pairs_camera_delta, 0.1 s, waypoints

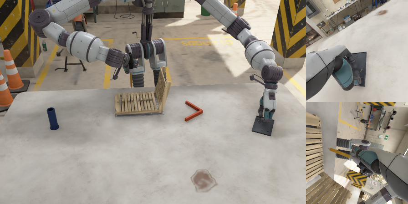R -66 -206 1725, 84 19 51, -42 -37 83, 0, tips 86 117 98, 31 58 100, 7 49 87. L 584 92 1597, -11 80 59, -3 -60 80, 2, tips 24 -42 133, 27 -74 135, 9 -55 93. Base. Camera 966, 0 -84 -54

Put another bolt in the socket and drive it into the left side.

R: position x=+1 y=+7 z=+4 rotation rx=+0.2 ry=-0.1 rz=+0.6 thumb thumb_x=-3 thumb_y=+1 thumb_z=+1 index index_x=+0 index_y=+0 index_z=-4 middle middle_x=+1 middle_y=+2 middle_z=-6 | L: position x=+0 y=-1 z=+0 grip=-1 thumb thumb_x=+0 thumb_y=+0 thumb_z=+0 index index_x=+0 index_y=+0 index_z=+0 middle middle_x=+0 middle_y=+0 middle_z=-1 | base forward=+0 left=-1 turn_left=+0.0
